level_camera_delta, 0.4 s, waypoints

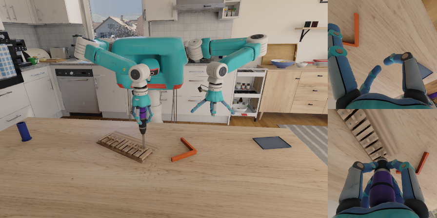R -104 362 712, -1 100 -1, 95 1 -30, 29, tips 0 -21 123, 21 0 122, 0 21 122, -21 0 122. L 227 369 774, 0 100 0, 13 0 99, 12, tips 0 13 111, 96 0 109, 0 -13 111, -96 0 108. Base. Camera 535, -1 40 92, 100 2 0

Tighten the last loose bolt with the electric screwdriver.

R499503500500500499485t498518490i479510489m491469479r531509480 L500500500500500500499t500500500i501500499m500500500r500500501 B500500500
